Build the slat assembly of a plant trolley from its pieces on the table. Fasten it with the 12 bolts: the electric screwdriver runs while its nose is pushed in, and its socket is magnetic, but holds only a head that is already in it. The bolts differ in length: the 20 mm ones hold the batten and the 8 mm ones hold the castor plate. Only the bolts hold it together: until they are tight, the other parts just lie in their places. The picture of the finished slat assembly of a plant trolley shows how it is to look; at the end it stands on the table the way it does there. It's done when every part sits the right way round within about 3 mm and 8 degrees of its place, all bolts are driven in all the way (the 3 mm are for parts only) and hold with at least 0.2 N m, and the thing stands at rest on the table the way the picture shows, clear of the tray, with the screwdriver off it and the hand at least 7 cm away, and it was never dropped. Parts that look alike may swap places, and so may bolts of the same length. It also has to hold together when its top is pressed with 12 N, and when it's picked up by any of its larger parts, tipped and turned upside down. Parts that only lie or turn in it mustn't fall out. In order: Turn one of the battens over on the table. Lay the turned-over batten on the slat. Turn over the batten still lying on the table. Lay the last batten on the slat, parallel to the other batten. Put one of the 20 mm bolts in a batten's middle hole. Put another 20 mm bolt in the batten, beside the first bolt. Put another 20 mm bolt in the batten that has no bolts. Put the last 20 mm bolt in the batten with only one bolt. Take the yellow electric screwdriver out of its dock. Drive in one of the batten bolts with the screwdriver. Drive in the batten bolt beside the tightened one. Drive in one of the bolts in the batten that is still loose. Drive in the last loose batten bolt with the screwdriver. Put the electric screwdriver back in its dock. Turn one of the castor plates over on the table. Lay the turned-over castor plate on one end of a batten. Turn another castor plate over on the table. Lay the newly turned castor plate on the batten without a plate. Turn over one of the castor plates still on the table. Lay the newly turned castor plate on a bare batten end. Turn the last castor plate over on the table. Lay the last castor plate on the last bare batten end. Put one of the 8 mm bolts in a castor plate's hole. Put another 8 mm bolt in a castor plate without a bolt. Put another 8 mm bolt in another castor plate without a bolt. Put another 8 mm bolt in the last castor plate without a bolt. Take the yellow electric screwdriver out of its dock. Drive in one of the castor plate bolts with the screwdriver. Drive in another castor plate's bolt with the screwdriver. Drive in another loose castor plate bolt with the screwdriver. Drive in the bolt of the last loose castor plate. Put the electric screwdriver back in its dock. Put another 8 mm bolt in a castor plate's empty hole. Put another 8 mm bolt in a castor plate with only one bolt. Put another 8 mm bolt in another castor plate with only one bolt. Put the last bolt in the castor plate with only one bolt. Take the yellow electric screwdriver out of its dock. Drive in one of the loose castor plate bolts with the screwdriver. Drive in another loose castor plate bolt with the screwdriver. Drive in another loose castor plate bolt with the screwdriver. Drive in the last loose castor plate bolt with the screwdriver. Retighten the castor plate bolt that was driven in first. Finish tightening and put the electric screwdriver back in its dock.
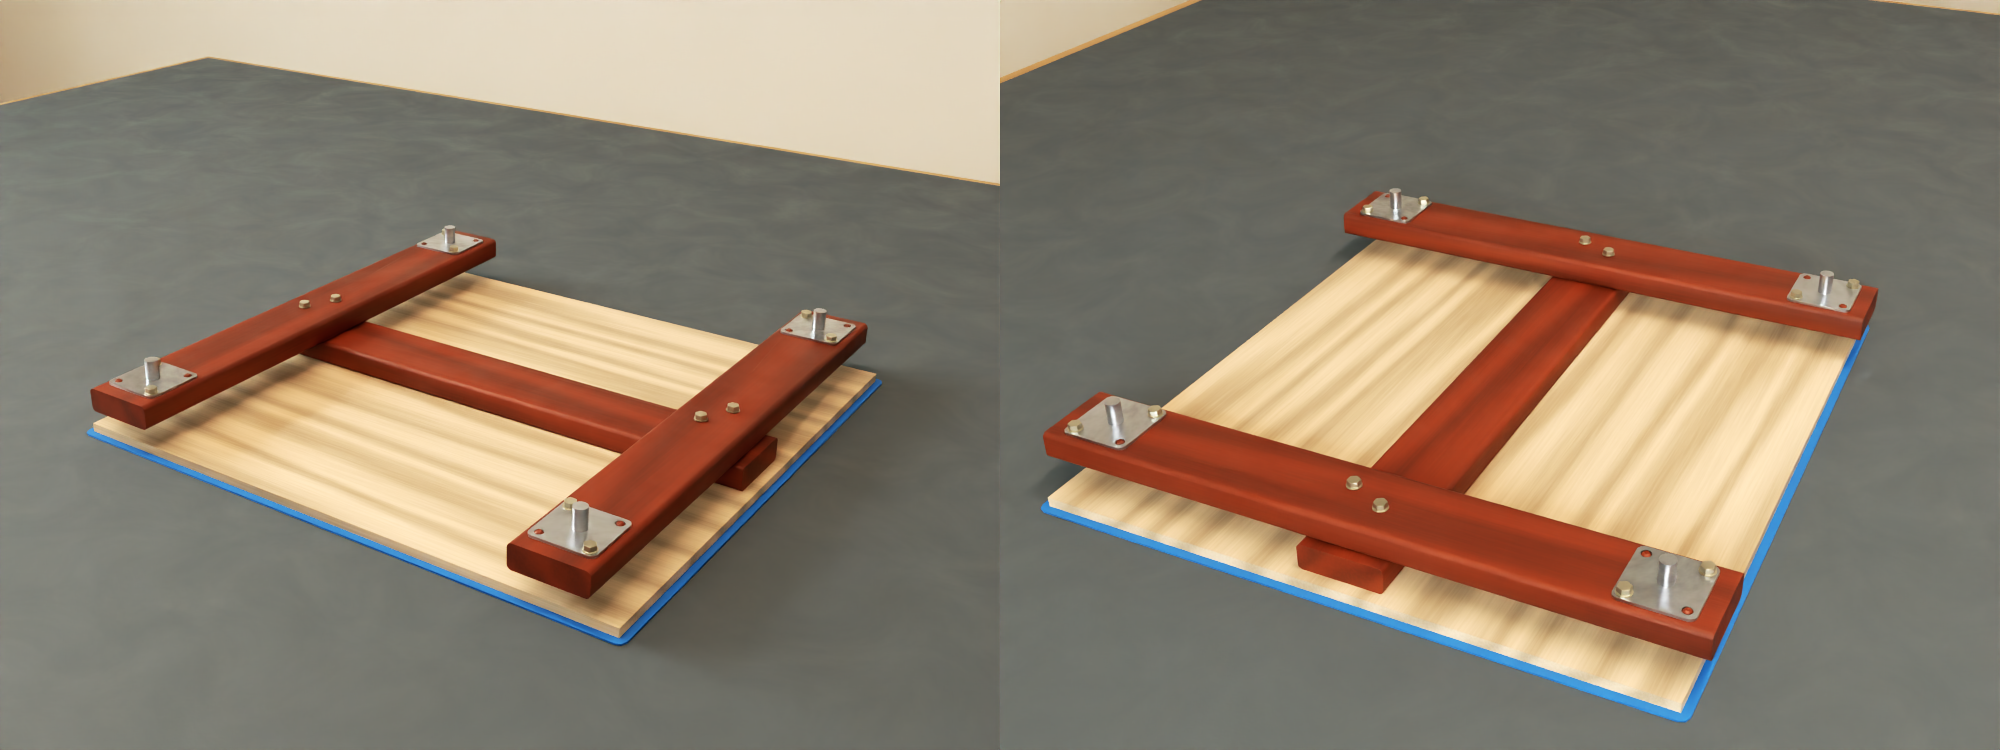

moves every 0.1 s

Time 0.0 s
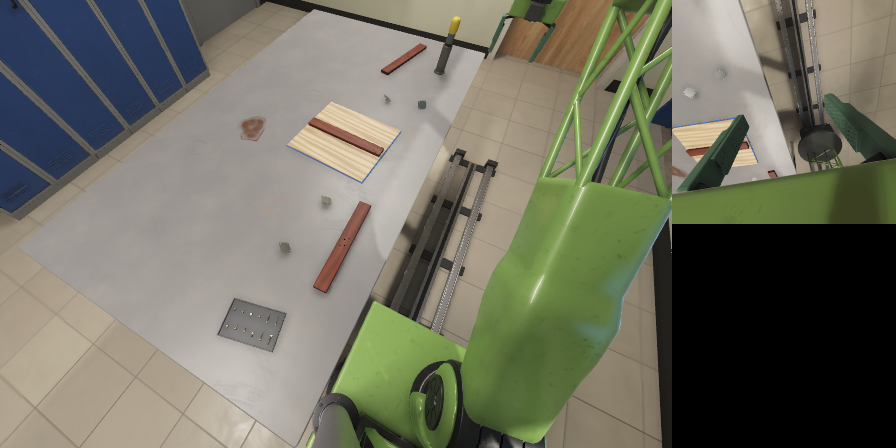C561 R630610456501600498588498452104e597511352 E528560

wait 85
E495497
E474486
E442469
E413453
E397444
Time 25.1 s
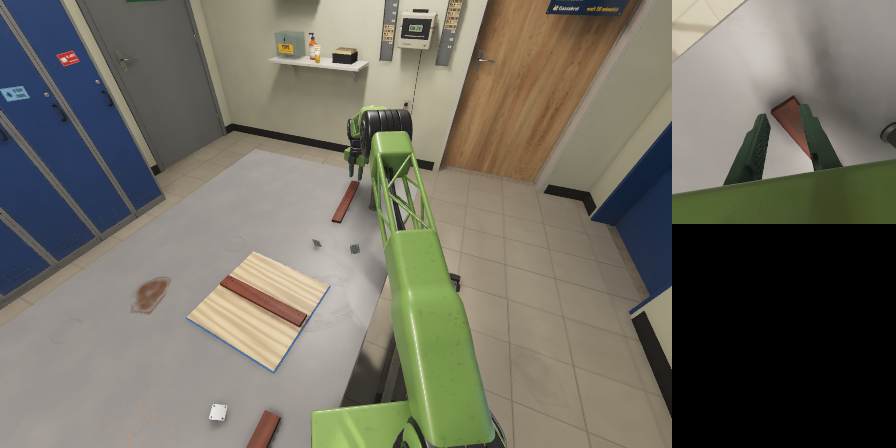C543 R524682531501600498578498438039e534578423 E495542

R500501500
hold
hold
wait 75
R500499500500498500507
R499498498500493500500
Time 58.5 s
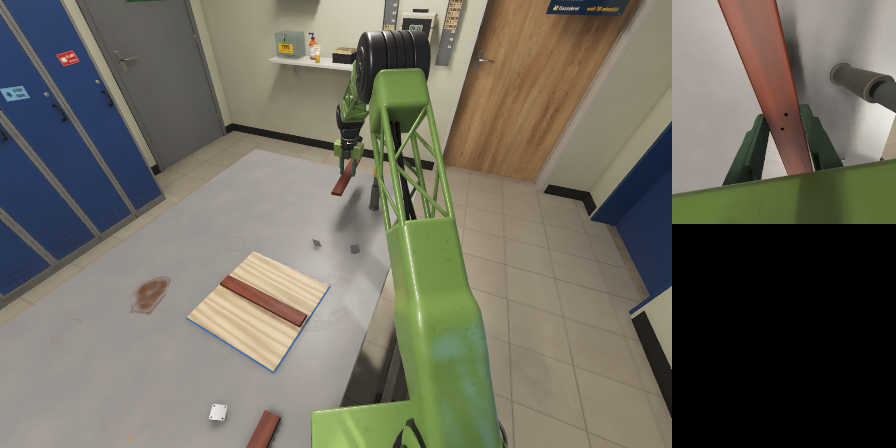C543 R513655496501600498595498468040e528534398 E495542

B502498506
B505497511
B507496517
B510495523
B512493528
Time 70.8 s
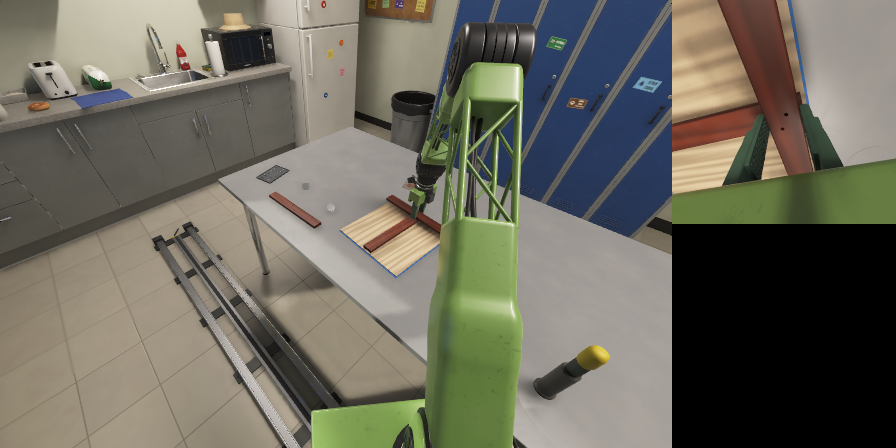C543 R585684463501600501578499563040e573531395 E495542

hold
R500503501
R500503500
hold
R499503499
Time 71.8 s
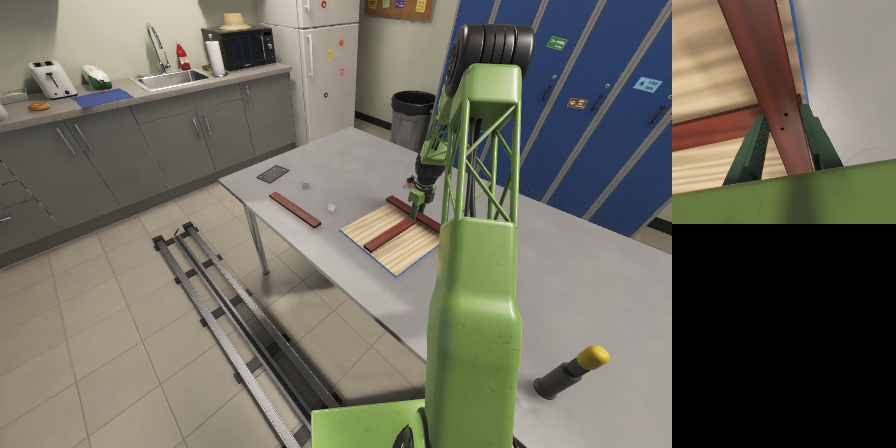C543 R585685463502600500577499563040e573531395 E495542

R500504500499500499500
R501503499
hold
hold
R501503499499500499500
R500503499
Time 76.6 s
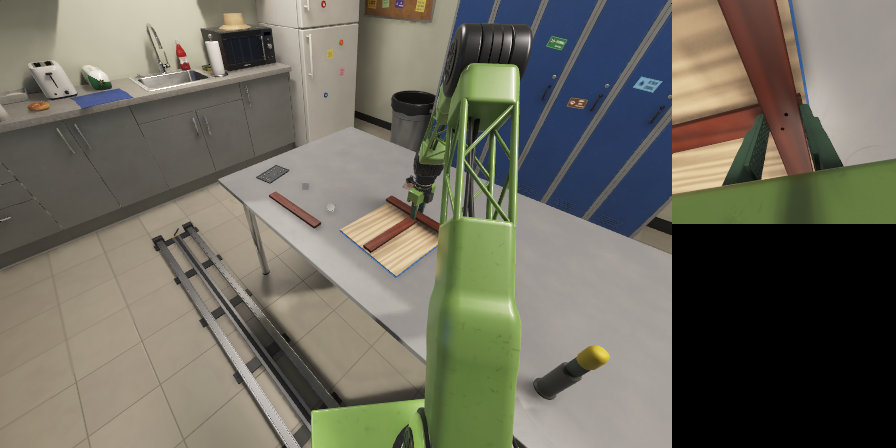C543 R585685463504600499578497563040e572531395 E495542

hold
hold
hold
hold
hold
R499502500
hold
R500503500
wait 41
R500502500
R500501500
R500500500
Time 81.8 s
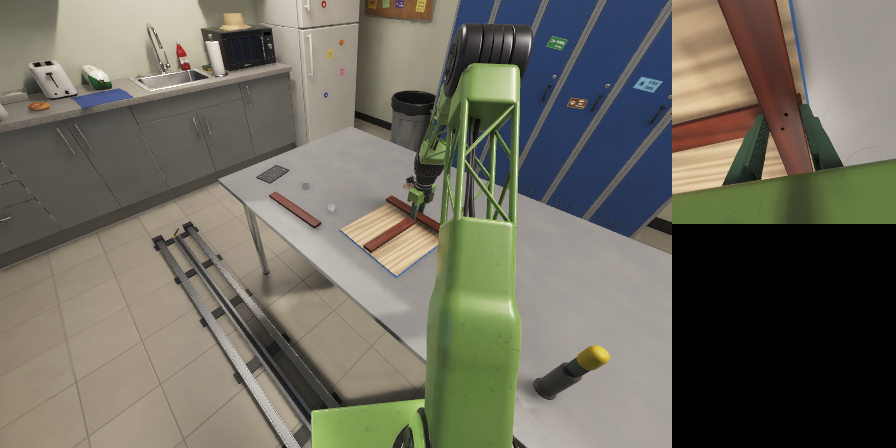C543 R585685463504600499578498563040e572531395 E495542

hold
R500500500500500500514
R500500500500500500507
hold
hold
R500498500
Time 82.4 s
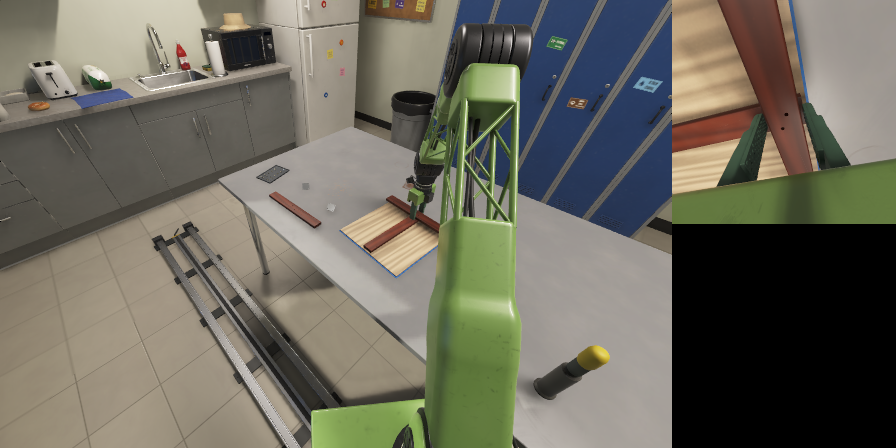C543 R585685463504600499578498563046e572531395 E495542

R500490500500500500504
R500481500500500500507
R500474500
R500473500
R500478500
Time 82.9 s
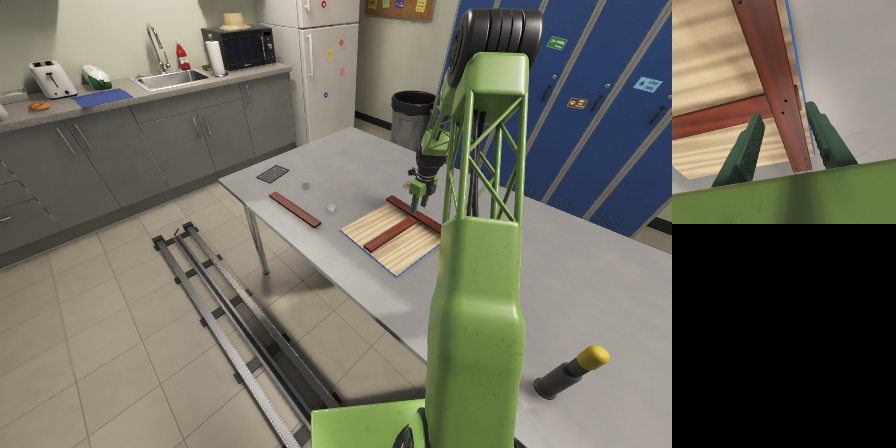C543 R585674463504600499578498563054e571525390 E495542

R500486501
R500494500
R500499500
hold
hold
hold
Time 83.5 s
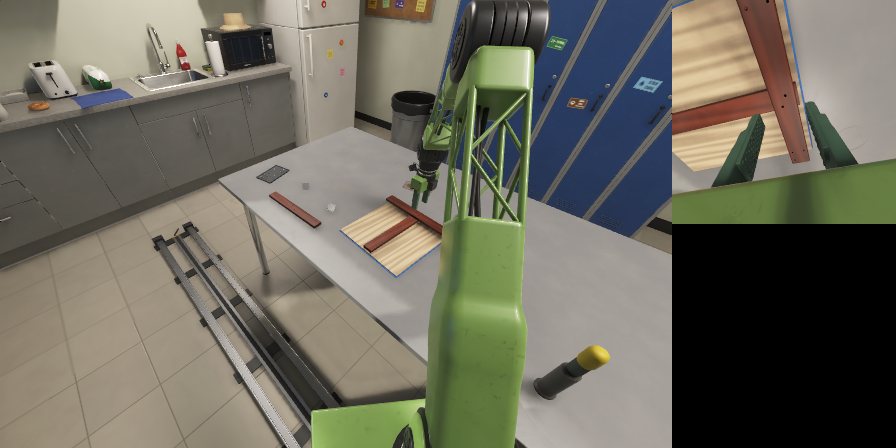C543 R585670463504600499578498563054e571523388 E495542

B501500505
B502501515
B502502523
B502502519
hold
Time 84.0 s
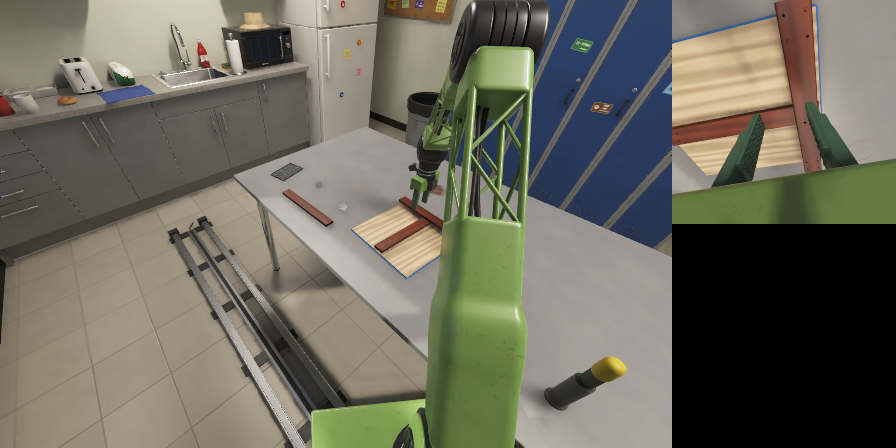C543 R585670463504600499578497563054e571523388 E495542

hold
hold
hold
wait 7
R496500501
R488501503
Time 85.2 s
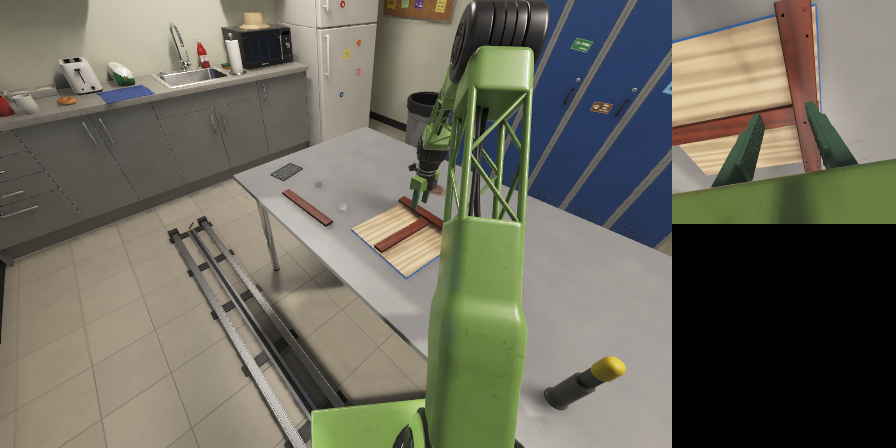C543 R585670463504600499578498563054e570523388 E495542

R477502507500500500504
R467502511
R460502513500499500500
R456503515
R453503516
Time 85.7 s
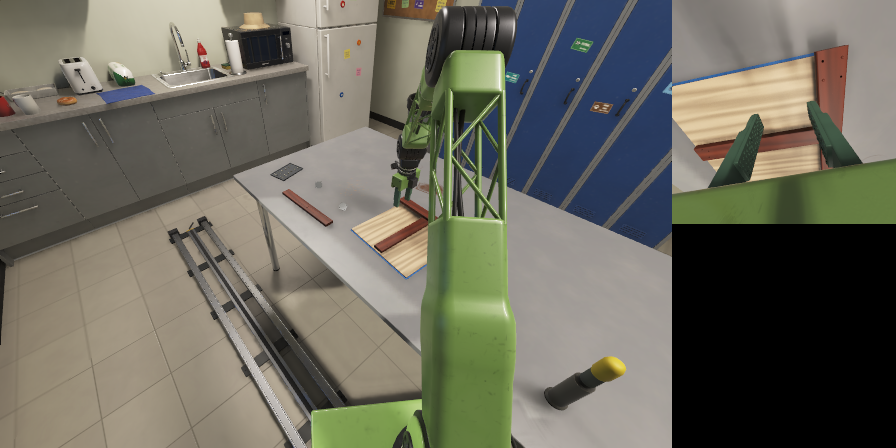C543 R566672469504600499577497564058e559525392 E495542

R453502516500499501500
R453501515
R453503514
R453503513
R455502514
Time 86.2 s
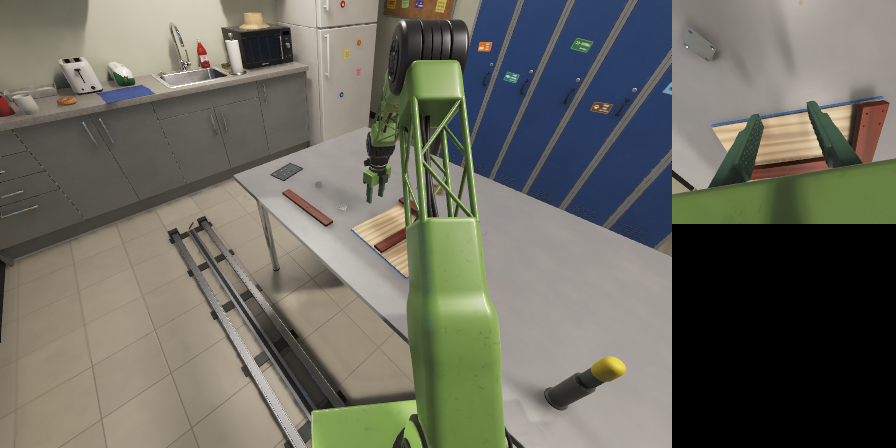C543 R542673477503600499577498564058e542530396 E495542

R455502515501499501500
R454504515
R454504515500499500504
R453503515
R453504514
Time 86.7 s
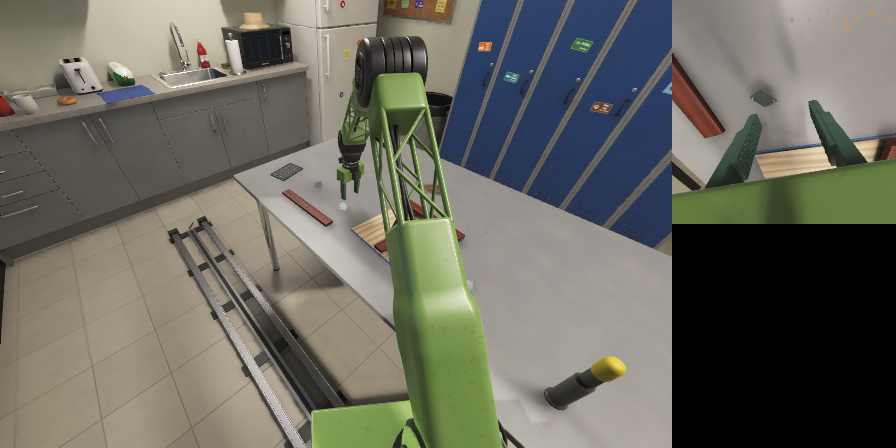C543 R514674486503600499576498565062e527537400 E495542

R454504515501499501500
R454503516
R454503515
R453503514
R454503514500499501500
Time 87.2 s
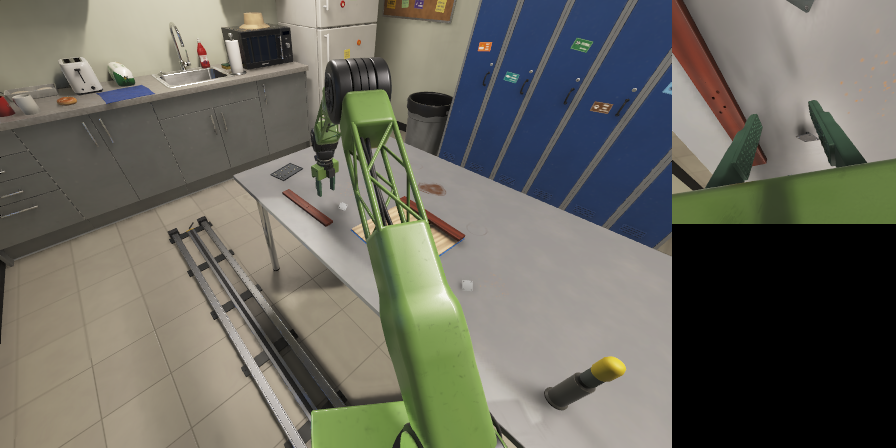C543 R487676494503600500575498566062e511547404 E495542

R454504514
R454504514
R453503515501500500504
R454503515501499500500
R455503515
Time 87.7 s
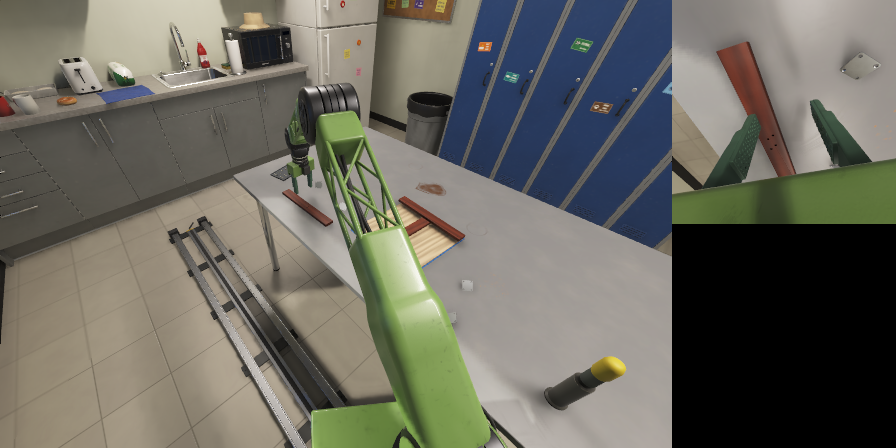C543 R462678502502600500574498567066e496561407 E495542

R458503514
R465503511500500501500
R475502508
R485502505
R494501502501499500503
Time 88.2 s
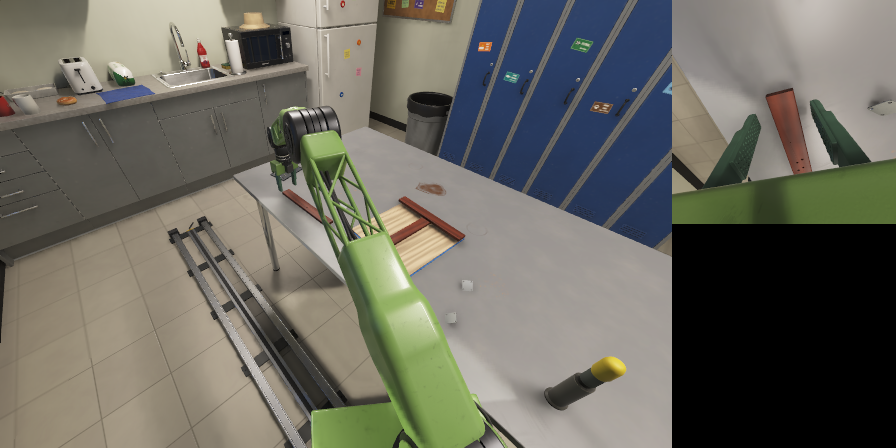C543 R445679507502600500574499567066e486573409 E495542

R499500500501499500503
R500500500500500501496
hold
hold
hold
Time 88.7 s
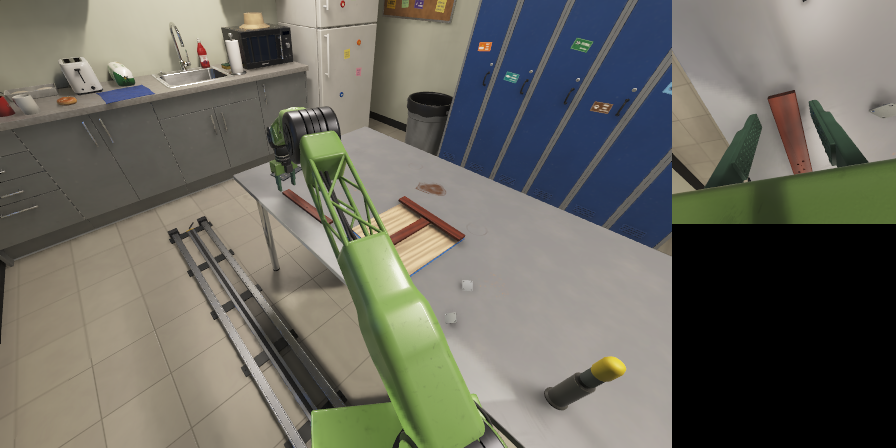C543 R444679507501600500573499568063e486573409 E495542

hold
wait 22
R500501500500500500493
R501506500
R501513499500500500489
R501516499
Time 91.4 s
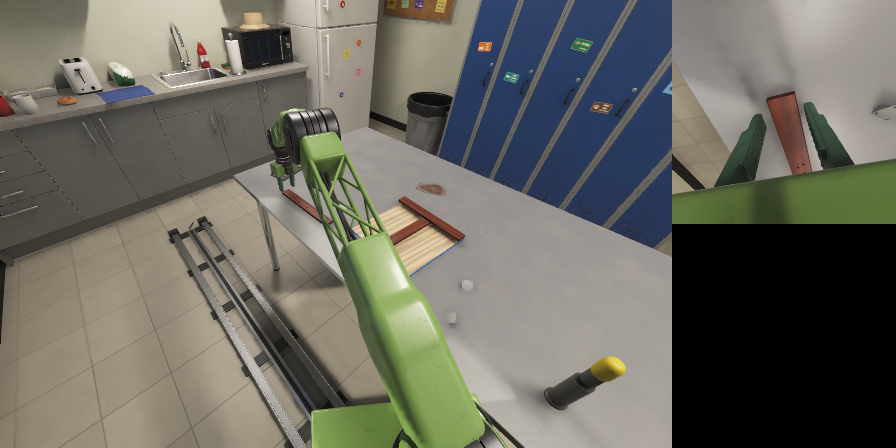C543 R445682507501600500574499568052e486574410 E495542

R500514499500501500494
R500512499
R501512500
R501508500
hold
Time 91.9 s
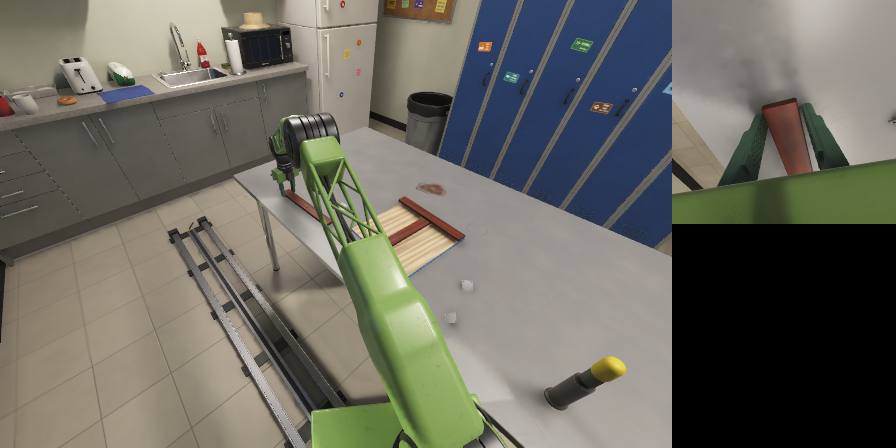C543 R445689507501600500574499567046e486577411 E495542

hold
hold
hold
R500501500
hold
R500501500500500500493
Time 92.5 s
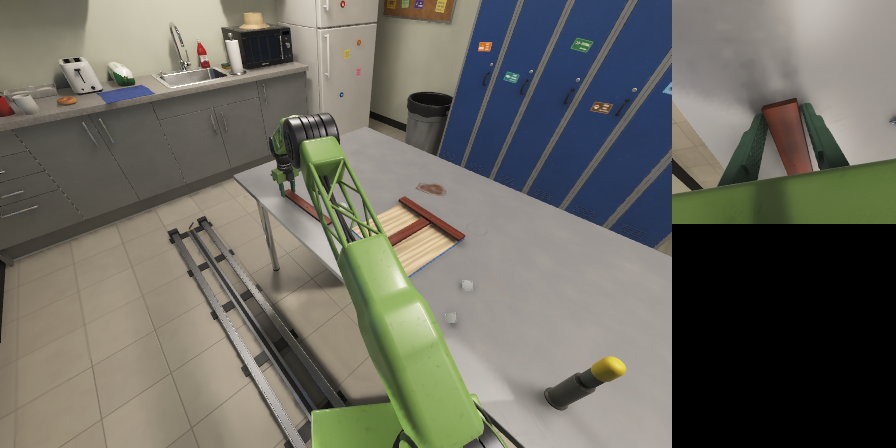C543 R445689507501600500574499567046e486577411 E495542

hold
hold
hold
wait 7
R500492500
R500482500
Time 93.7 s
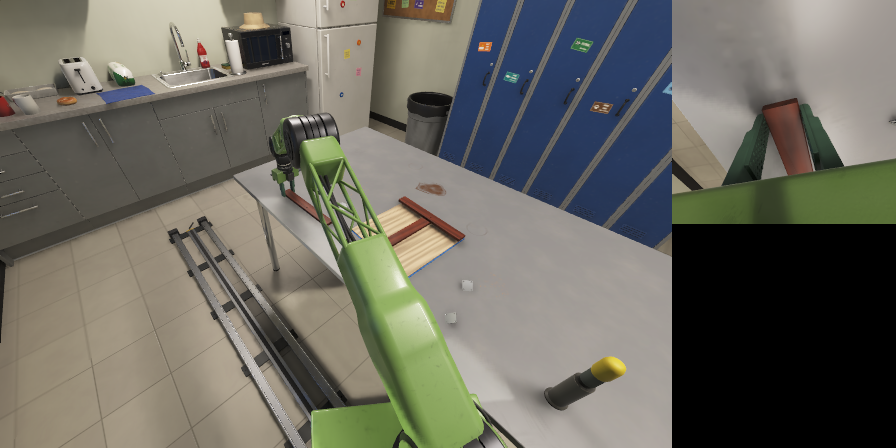C543 R445688507501600500574499567040e486577411 E495542

R500469499
R500460498
R501453499
R501450500
R500450499
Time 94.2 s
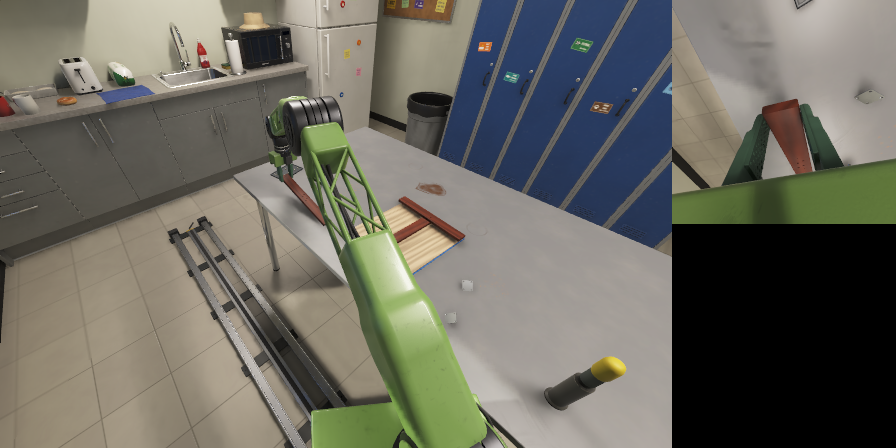C543 R445666506501600501574499567040e488565406 E495542

R499450498
R500451499
R500450500
R501450501502500501500
R501450501504500504500
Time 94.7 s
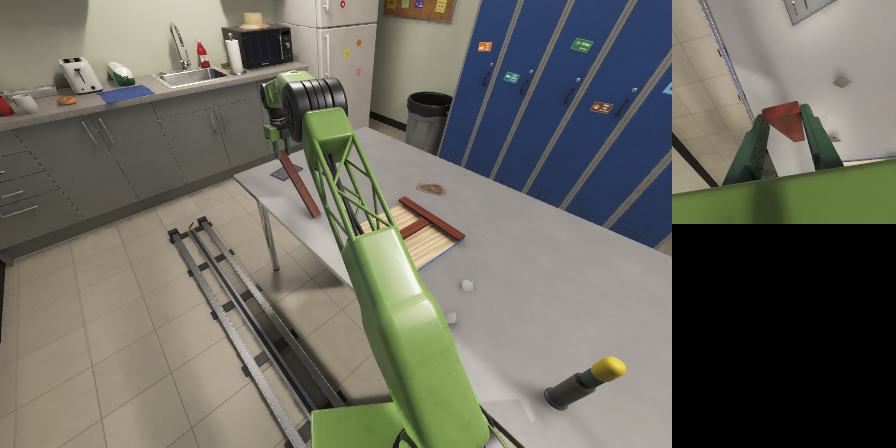C543 R445640506501600501574499567040e490554401 E495542

R501453500507500507500
R501460500511500510500
R501468500513499512500
R501476500513500512500
R501487499513500512500
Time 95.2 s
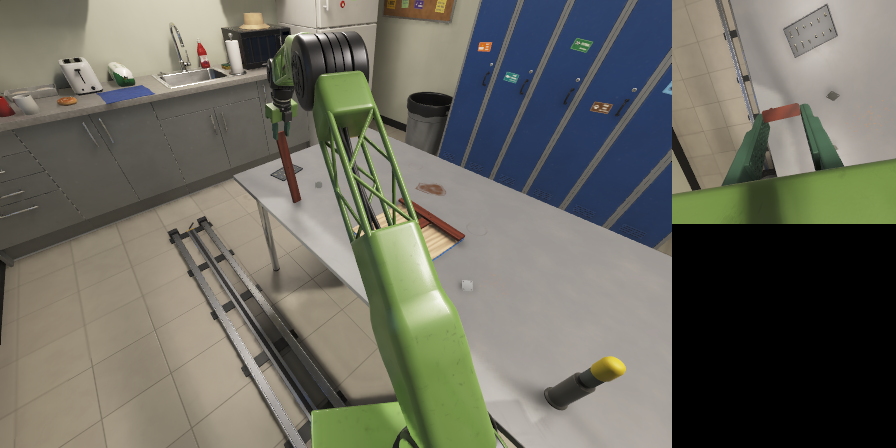C543 R446618506482596522574499567040e499532389 E495542

R501491497514500512500
R502494498514500513500
R502497498513500512500
R503499498510500510500
R502498498508500508500
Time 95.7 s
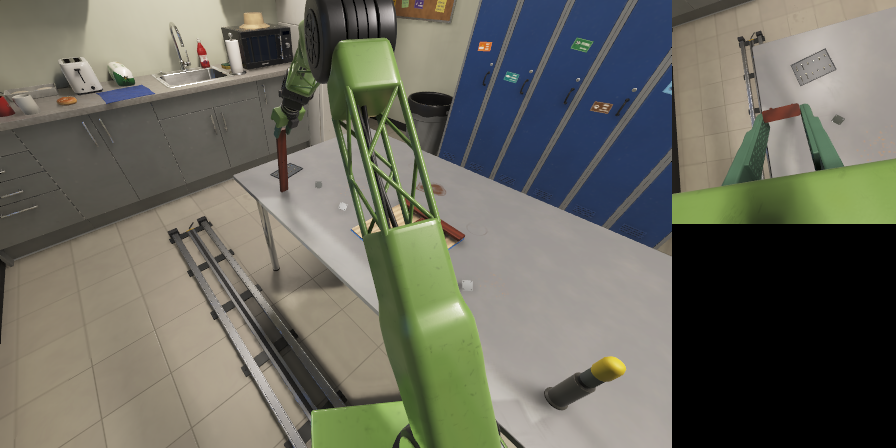C543 R447615504461582543574500567040e507518379 E495542

R501499499507500506500
R501499499507500506500
R502498499506500506500
R503498499505500504500
R501499498504500504500
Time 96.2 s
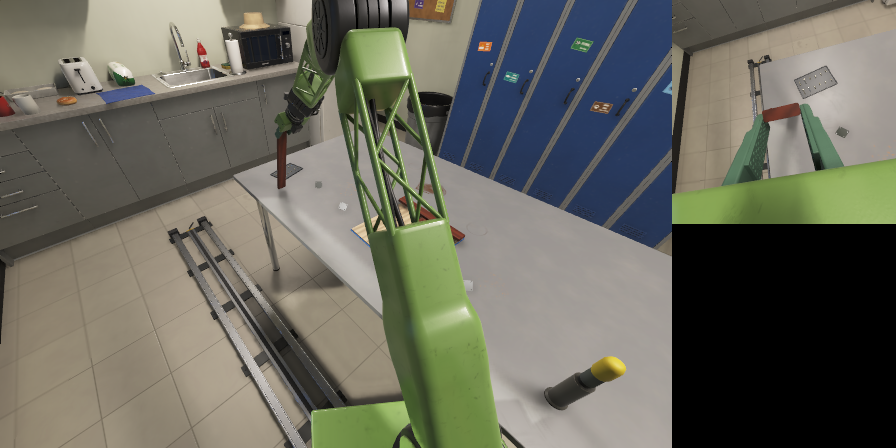C543 R448614504453571552574499567040e510515376 E495542

R501499499504500504500
R501499500503500503500
hold
hold
R500500500
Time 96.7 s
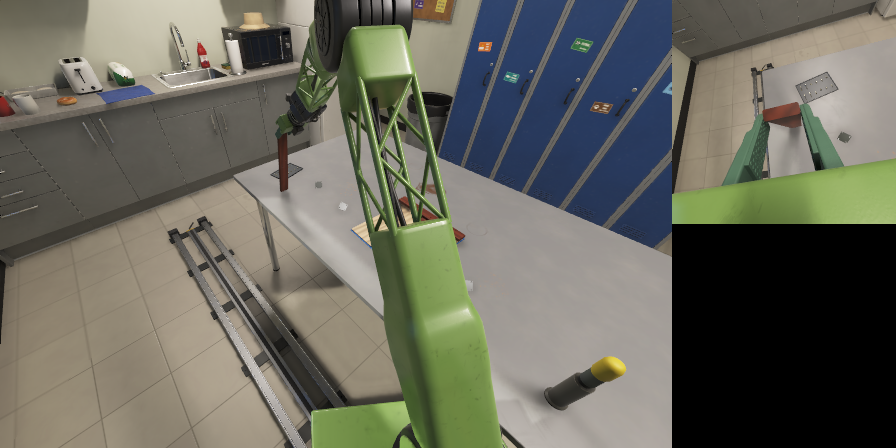C543 R448614503450567555574500567040e511514376 E495542

hold
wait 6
R503501498
R508504492
R514509484
R520514477
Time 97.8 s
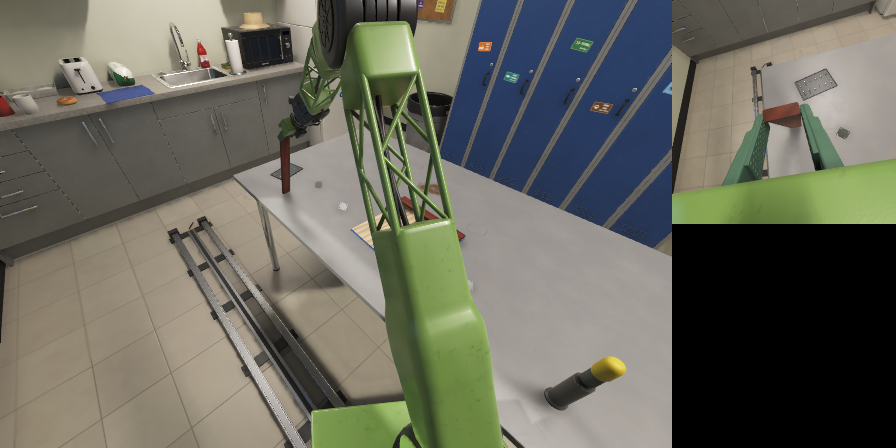C543 R451616501450567555574500567040e513512374 E495542

R525518473
R527521470
R528525470499500499500
R528527469497500498500
R529529470495500495500
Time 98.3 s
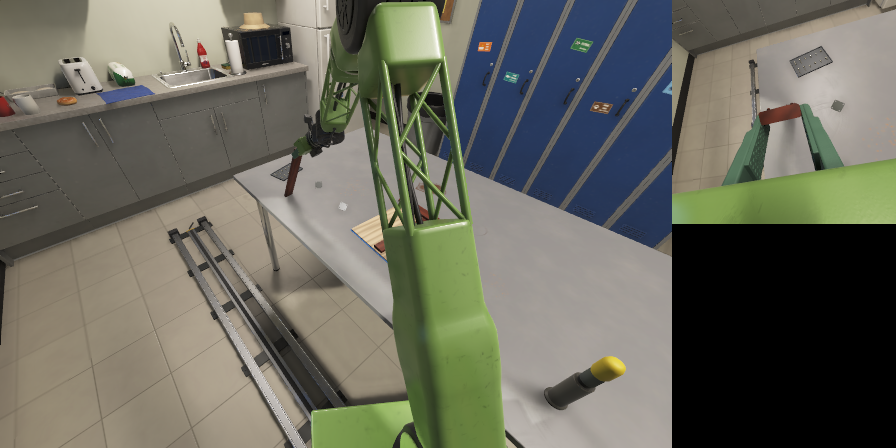C543 R465626485450567555574500567040e520506369 E495542

R529533471491500492500
R526532473489500490500
R519525478491500491500
R514522484493500493500
R513521486493500494500
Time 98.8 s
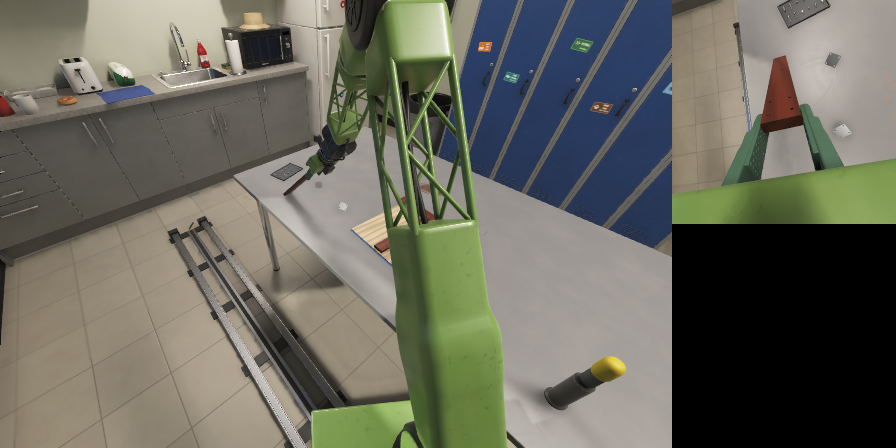C543 R479642470461581544574499567040e522506369 E495542

R513520487493500494500
R511520488493500493500
R511521488493500493500
R510521488493500494500
R509522489493500494500
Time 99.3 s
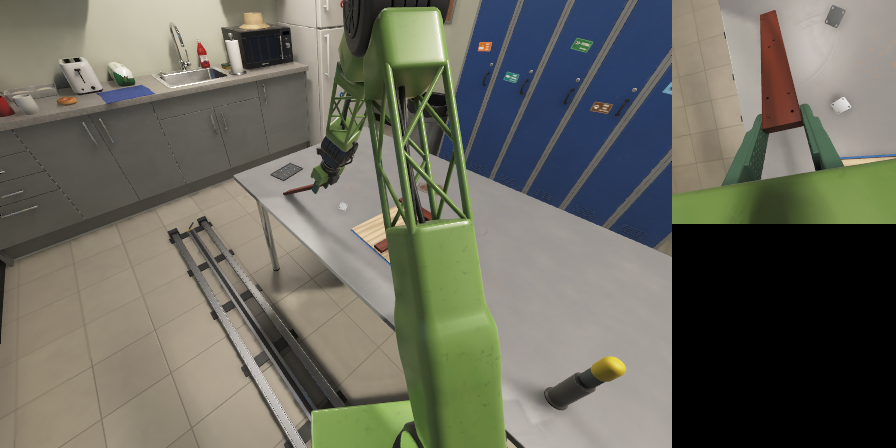C543 R485653463471590533574499567040e522508372 E495542

R508523490493500494500
R508523491493500494500
R508522491493500494500
R508526491493500493500
R508533490491500491500
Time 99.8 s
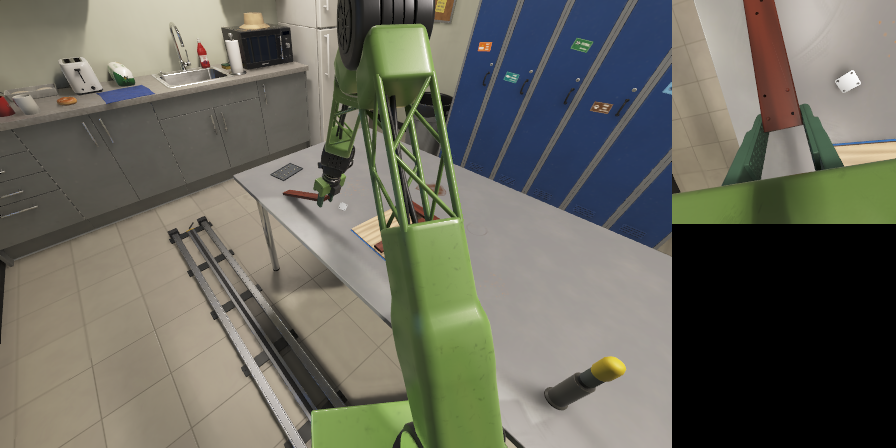C543 R490666458483596521574499567040e519515379 E495542

R507537491489500490500
R506533494491500492500
R504526496493500493500
R503522496493500494500
R502521498494500495500
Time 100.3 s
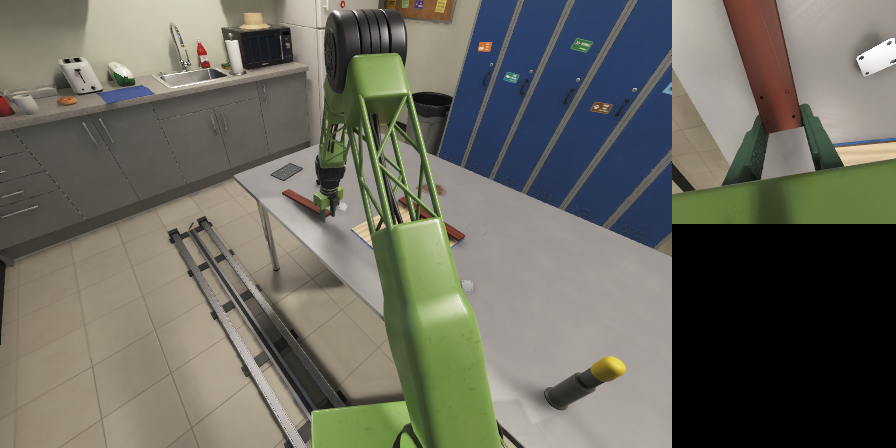C543 R493683455497600505574499567040e514527389 E495542

R502516499496500496500
R500513499498500497500
R500509500499500499500
R500507500
hold
